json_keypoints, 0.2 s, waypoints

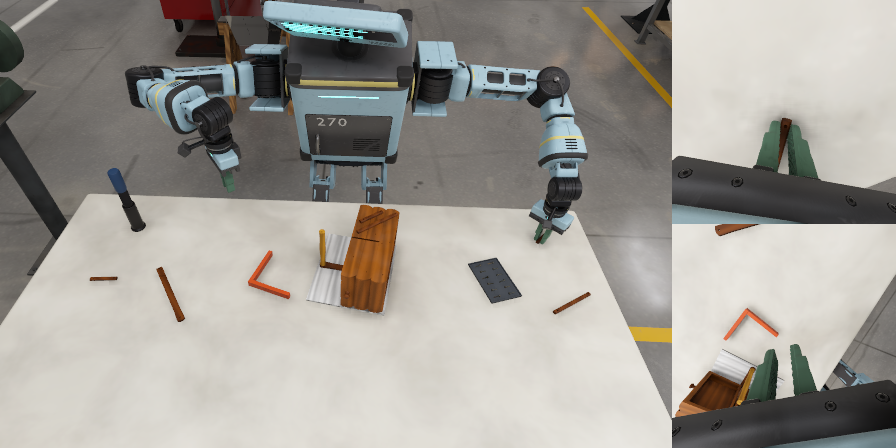R 400 -309 1053, 0 0 -100, -82 -57 0, 17. L 289 627 775, 0 0 -100, -70 -71 0, 11. Base. Camera 1284 26 1823, -70 -4 -71, -5 100 0
{"right": {"points": [400.4, -308.9, 1172.8, 415.6, -298.1, 1052.8, 385.3, -319.3, 1052.8]}, "left": {"points": [289.4, 626.7, 894.8, 278.3, 615.5, 774.8, 300.3, 637.8, 774.8]}, "base": [0.0, 0.0, 0.000]}

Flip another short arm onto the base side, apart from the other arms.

{"right": {"points": [401.6, -309.1, 1172.5, 422.1, -294.2, 1052.4, 380.1, -324.0, 1052.6]}, "left": {"points": [290.0, 616.3, 914.8, 279.9, 606.5, 794.8, 299.8, 626.9, 794.8]}, "base": [-0.3, -0.4, 0.000]}
